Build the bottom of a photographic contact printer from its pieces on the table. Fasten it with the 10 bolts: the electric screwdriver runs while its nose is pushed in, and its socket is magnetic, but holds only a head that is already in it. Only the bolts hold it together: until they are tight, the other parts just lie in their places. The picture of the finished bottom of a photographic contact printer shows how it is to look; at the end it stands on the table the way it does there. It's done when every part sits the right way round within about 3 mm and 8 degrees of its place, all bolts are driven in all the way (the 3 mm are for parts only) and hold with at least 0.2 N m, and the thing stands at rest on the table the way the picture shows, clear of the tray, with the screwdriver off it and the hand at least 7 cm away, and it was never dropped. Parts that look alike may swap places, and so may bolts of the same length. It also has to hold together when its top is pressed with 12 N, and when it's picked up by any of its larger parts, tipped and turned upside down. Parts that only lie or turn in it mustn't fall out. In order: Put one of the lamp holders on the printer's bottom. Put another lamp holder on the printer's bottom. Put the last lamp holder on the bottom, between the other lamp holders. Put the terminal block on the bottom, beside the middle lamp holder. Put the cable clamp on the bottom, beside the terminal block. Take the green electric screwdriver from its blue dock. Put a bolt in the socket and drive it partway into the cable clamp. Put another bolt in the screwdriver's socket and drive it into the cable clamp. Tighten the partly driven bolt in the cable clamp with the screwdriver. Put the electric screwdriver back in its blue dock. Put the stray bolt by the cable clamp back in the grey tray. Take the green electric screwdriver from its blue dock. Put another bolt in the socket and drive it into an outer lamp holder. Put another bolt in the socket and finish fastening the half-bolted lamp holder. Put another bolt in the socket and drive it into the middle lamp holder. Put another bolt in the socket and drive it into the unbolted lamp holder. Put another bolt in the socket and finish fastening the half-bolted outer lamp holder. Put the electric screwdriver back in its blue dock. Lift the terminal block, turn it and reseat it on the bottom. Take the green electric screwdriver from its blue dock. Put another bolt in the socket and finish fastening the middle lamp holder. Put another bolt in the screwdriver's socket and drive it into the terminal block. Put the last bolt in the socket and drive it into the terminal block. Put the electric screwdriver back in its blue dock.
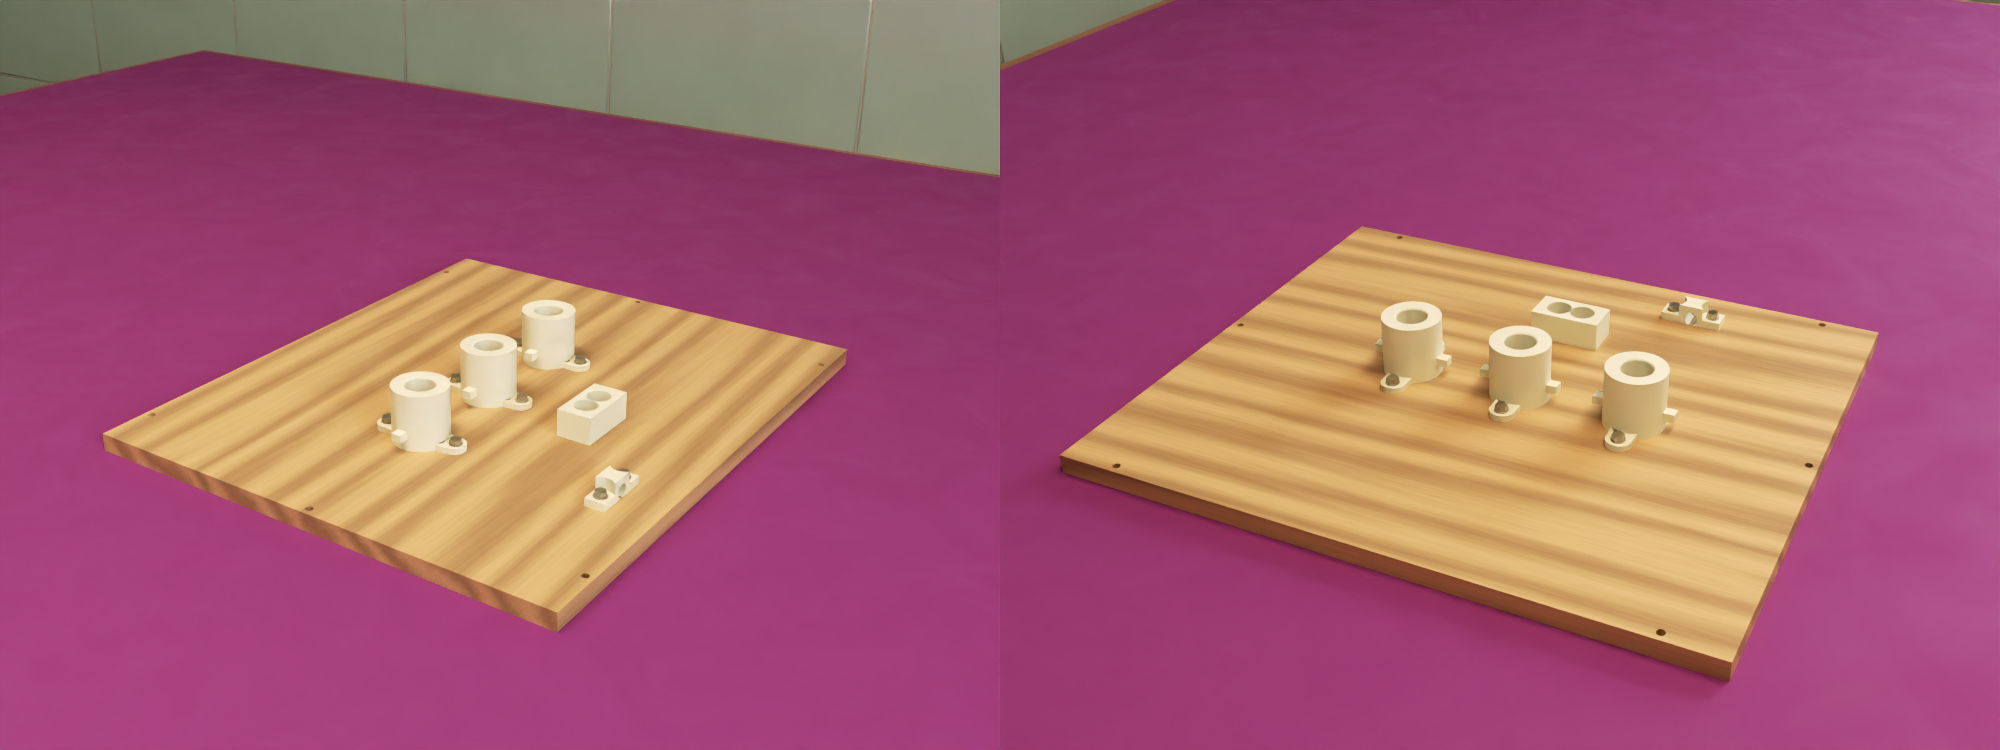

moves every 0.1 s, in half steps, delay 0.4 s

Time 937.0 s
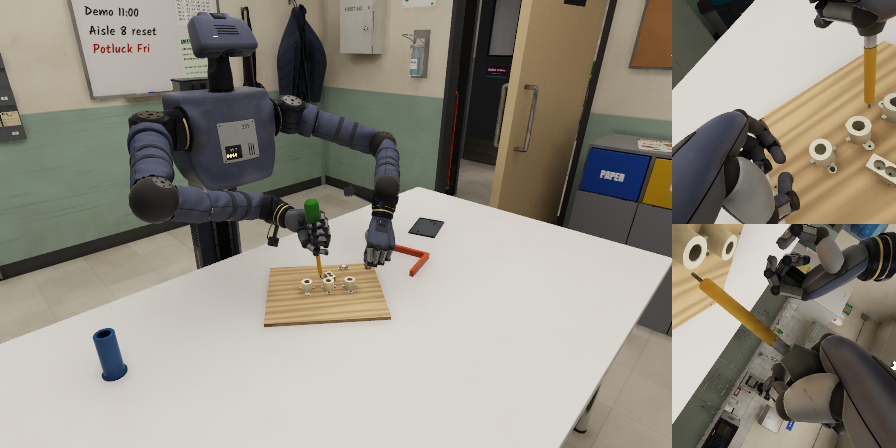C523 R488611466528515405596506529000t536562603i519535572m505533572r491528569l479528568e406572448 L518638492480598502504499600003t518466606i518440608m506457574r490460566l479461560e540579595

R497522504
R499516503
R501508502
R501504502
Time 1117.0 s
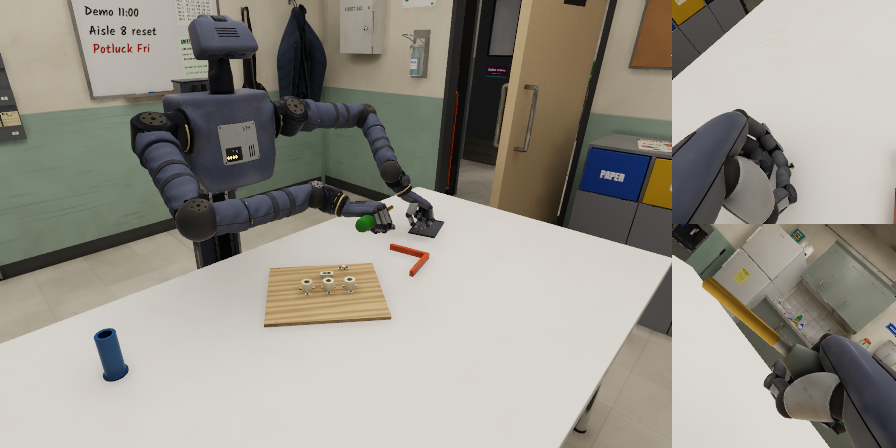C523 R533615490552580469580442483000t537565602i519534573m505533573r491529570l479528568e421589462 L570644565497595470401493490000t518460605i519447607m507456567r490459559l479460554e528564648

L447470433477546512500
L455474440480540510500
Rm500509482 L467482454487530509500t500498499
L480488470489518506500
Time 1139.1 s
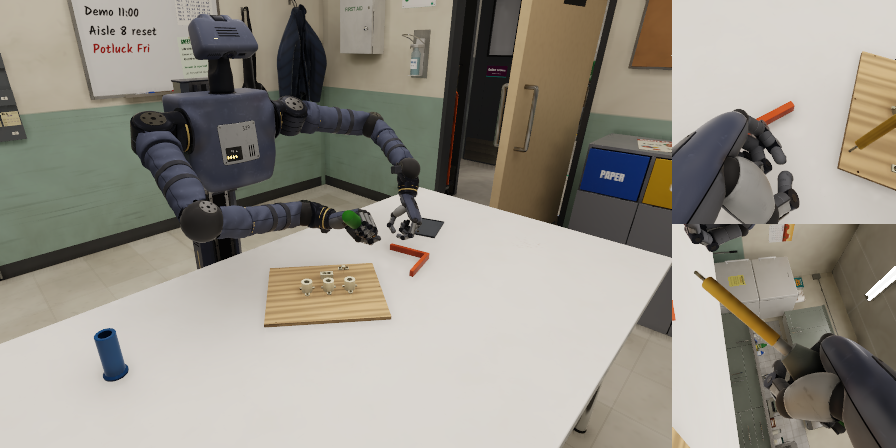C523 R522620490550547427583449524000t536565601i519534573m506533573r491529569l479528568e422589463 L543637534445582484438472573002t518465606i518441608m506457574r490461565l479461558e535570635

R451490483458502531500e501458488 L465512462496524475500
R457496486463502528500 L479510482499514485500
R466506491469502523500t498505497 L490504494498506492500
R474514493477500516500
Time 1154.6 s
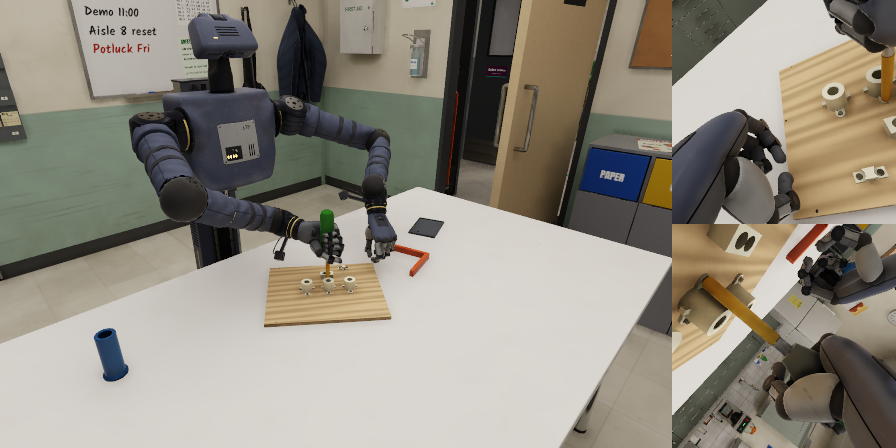C523 R500623479543508410589516544000t536563603i520534572m506533572r491529569l479527568e418574454 L525645513484599494468501595003t518466606i518440608m506457574r490460566l478461559e538581617

R500488500
hold
R498496501
Rr498511480
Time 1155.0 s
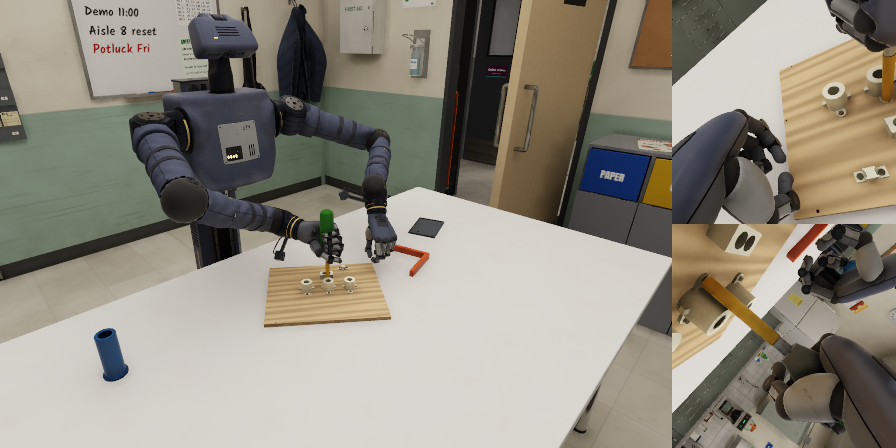C523 R499622479542507410589516543000t536563603i519534572m506533572r491529569l479527568e419575454 L525645513484599494468501595003t518466606i518440608m506457574r490460566l478461559e538581617

hold
hold
hold
Rl500512480
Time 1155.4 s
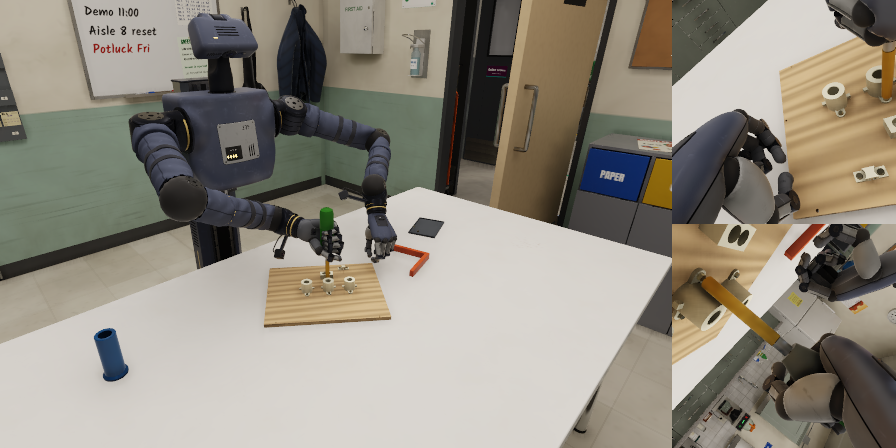C523 R499621478542507410589516543000t536563603i519534572m505533573r491529569l479527568e418574454 L525645513484599494468501595003t518466606i518440608m506457574r490460566l478461559e538581617

hold
hold
hold
hold
Rl499511480
hold
hold
hold
Rr499511479
hold
hold
hold
hold
Rm500509482
hold
Rl499511480
hold
hold
hold
Rr499511480
hold
hold
Rm500509483
hold
hold
hold
hold
hold
Rm499509483
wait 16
Rr498511479
hold
Ri502510485
hold
R498494501 L502498504
R498486501 L510494511500502500500
R498472501m500509483 L521488523500504500500
R498458501e498470492 L533484537500506500500
R501448502506500499500i501510485 L544480549498508501500
R504442500514502497500 L555472562498510501500
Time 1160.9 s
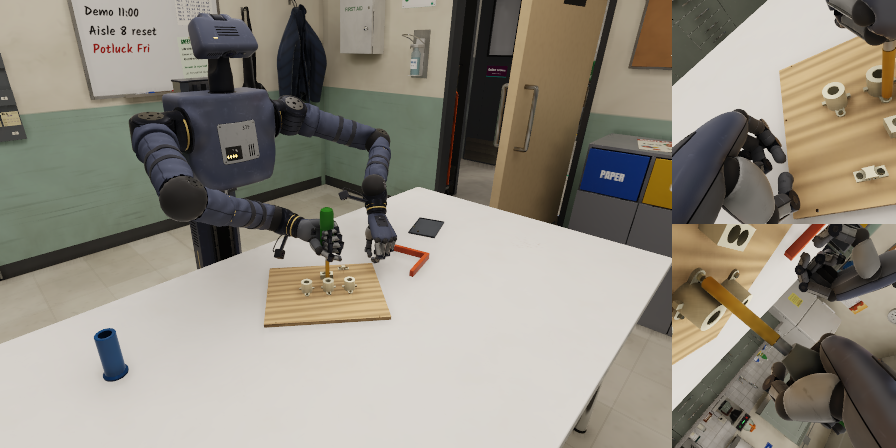C523 R499621478542507410589516543000t537563603i520534572m505533572r491528569l479528568e418574454 L525645513484599494468501595003t518466606i518440608m506457574r490460566l478461559e538581618

R513446495525504492500r499511480 L561468570497510499500
R522458491536506488500 L564468571497512499500
R531472491546508485500l500512480e487498493 L565470570500512500500
R540484490554510483500 L567470569500512500500
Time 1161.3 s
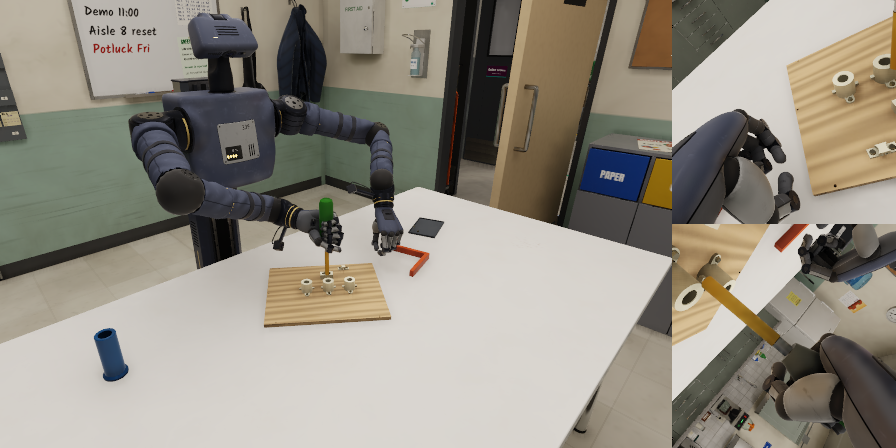C523 R499613479542508410589515543000t537563603i520534572m506533572r491528569l479528568e418569452 L532642520484599494472501596003t518466606i518440608m506457574r490460566l478461559e537575625

R545494495558510481500 L566472571498512501500
R545504499560510480500 L565478572498512501500
R544510506560510478500l499511480e502538508 L565484572497514499500
R546514515560510478500 L566492571499514498500
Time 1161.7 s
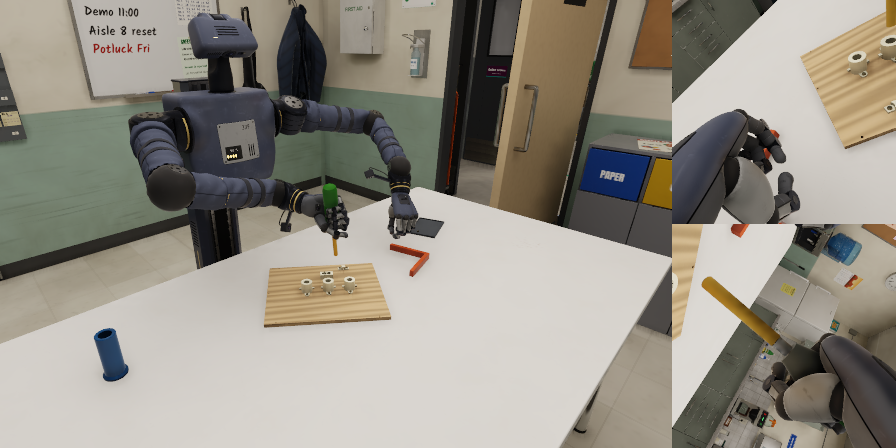C523 R504605477540526412591497541000t537563603i519534572m506533572r491529569l479528568e415567450 L545635535484599495480502598003t518466606i518440608m506457574r490460566l478461559e534567637

R550518522560510480500 L566502571500512500500
R552518527560510480500 L566508574498512501500
R550520531555508480500e517548529 L565514577498512501500e503498494
R544518533549508481500 L566518576499512498500
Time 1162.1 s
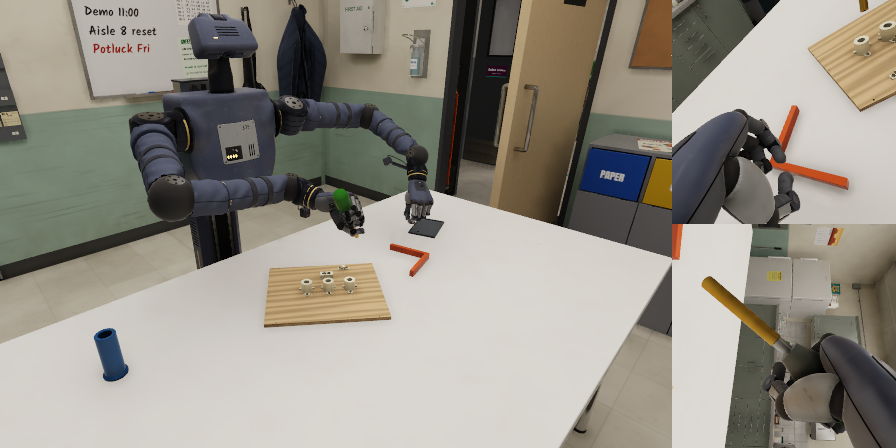C523 R513607477540556427591468525000t537563603i519534572m506533572r491529569l479528568e414573451 L559630551483598494489504599003t518466606i518440608m506457574r490460566l478461559e531563644

R536514531537506485500 L567516573499514498500
R526510525527504491500 L566520574500514500500
R516504514515502494500 L562518567500512500500
R505500509508500498500 L554516560500510500500
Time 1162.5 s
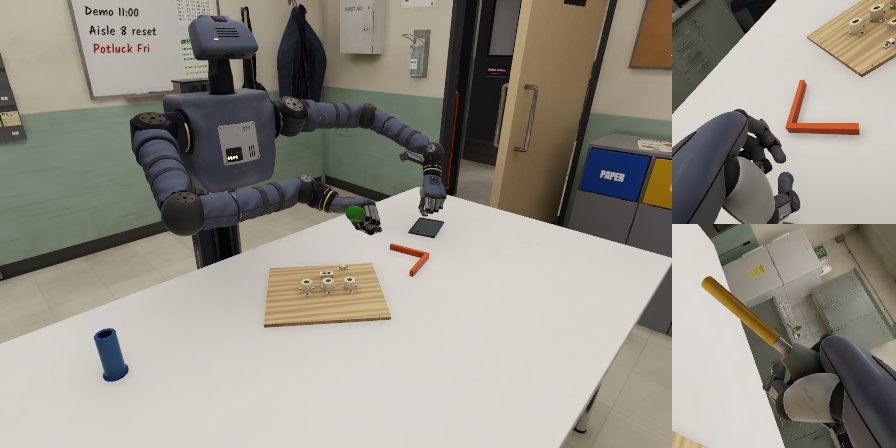C523 R525612483545576453586449500000t537563603i519534572m506533572r491529569l479528568e417584457 L574632566482598495498505600003t518466606i518440608m506457574r490460566l478461559e530563645

Rl499511480 L543510548499508498500
L529506534
L517502520502502499500
L507500510502502499500
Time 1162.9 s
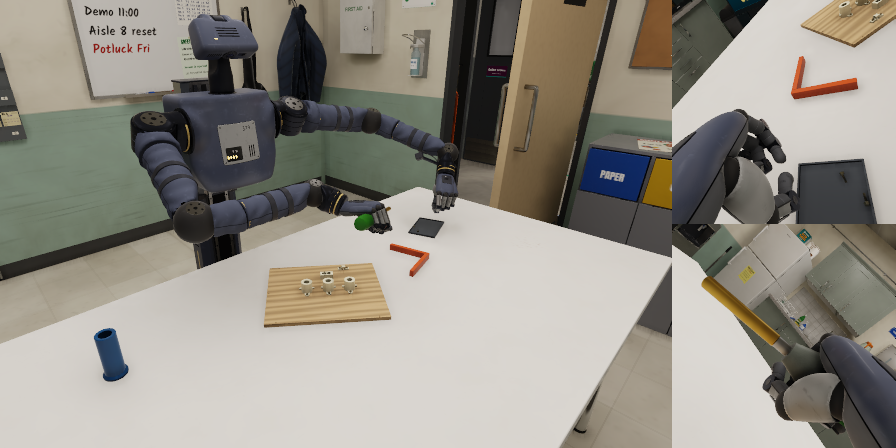C523 R531615489550581468582444486000t537563603i519534572m506533572r491528569l479528568e420591462 L588636582482598495507507600003t518466606i518440608m506457574r490460566l478461559e534567638

hold
hold
hold
hold
